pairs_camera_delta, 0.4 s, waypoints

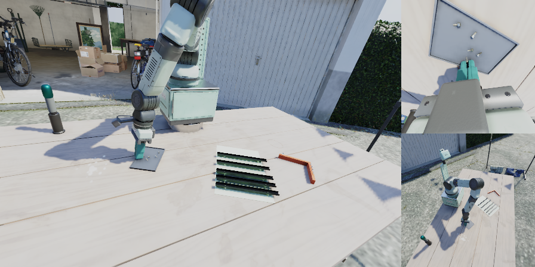R -242 83 709, -24 89 38, 53 45 -72, 5. Camera 451, 11 -88 -47

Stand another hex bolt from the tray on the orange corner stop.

position x=+4 y=-12 z=-8 rotation rx=+0.0 ry=-0.7 rz=-0.3 grip=+1
